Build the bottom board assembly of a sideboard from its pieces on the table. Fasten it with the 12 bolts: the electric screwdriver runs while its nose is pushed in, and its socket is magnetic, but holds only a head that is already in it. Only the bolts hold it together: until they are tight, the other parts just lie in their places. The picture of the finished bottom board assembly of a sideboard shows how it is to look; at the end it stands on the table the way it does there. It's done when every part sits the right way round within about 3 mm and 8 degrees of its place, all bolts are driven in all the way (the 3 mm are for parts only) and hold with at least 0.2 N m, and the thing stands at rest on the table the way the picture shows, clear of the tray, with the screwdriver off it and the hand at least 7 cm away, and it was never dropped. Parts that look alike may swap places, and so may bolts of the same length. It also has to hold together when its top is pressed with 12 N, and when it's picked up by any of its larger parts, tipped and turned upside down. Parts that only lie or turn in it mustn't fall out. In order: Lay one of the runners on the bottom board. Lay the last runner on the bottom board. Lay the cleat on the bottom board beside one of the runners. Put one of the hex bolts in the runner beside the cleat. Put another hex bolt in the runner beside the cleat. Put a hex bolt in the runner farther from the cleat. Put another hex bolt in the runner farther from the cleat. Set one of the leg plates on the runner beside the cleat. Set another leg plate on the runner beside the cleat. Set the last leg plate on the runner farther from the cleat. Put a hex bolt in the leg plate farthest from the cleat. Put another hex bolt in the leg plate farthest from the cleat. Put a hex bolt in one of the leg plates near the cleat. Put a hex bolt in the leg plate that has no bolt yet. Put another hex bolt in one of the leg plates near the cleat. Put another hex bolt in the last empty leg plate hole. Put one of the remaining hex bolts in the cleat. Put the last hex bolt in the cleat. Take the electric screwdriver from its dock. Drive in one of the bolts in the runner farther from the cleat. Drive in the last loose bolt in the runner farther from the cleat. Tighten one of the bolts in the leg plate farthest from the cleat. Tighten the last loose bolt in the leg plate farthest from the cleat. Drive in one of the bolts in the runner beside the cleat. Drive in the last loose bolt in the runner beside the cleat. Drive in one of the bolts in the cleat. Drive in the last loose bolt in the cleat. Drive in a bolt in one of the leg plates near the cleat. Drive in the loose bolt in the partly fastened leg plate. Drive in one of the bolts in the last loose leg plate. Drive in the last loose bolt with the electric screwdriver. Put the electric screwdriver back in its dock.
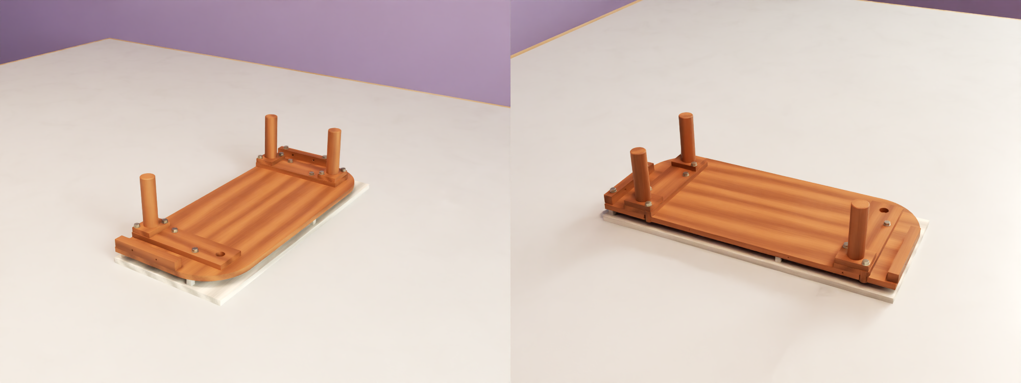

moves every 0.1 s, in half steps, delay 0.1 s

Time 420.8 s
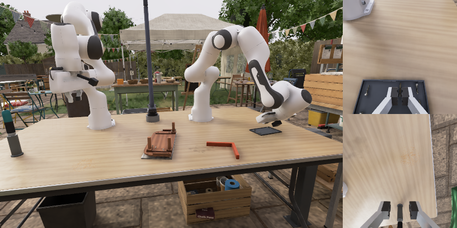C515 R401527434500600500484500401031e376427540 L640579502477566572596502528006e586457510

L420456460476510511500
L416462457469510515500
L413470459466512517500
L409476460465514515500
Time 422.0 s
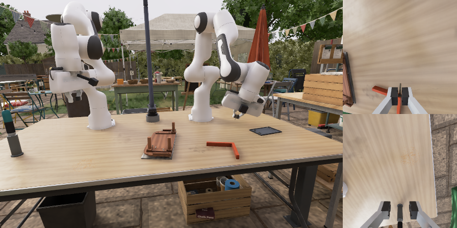C515 R401527434500600500484500401031e376427540 L585563476471593521593532485006e567431541

L405492457463514507500
L407494456463514507500
L407496456463514507500
L407494456464512506500
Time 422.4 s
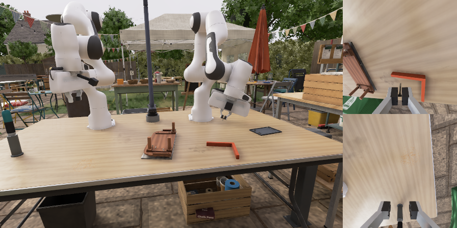C515 R401527434500600500484500401031e376427540 L565561467467595500589531467006e562429546

L407494456466510505500
L407496453466510505500
L406498454466510505500
L404500455468510504500
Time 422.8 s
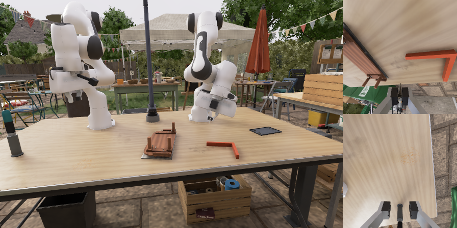C515 R401527434500600500484500401031e376427540 L546560457463591480585524453006e557430544

L402502456470508503500
L402502456470508503500
L406500454471506502500
L408500455474504503500
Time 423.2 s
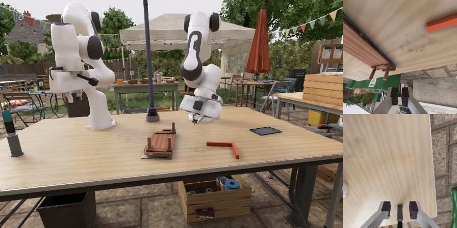C515 R401527434500600500484500401031e376427540 L526560448460584462581513443006e551433537

L409504457480504502500
L417512462485504502500
L428526469490502503500
L448536477495500503500
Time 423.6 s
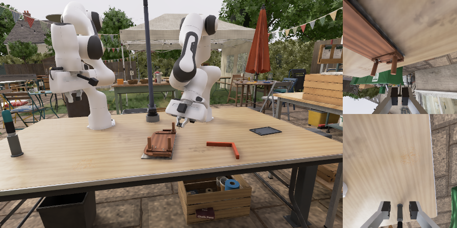C515 R401527434500600500484500401031e376427540 L508562440459578453580506440006e545439528

L468544484
L485544490
L496540497
L499528498
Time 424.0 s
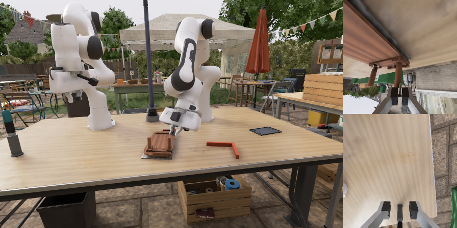C515 R401527434500600500484500401031e376427540 L501571437458577452580506440006e539445520

L500516500
L501508502
hold
hold
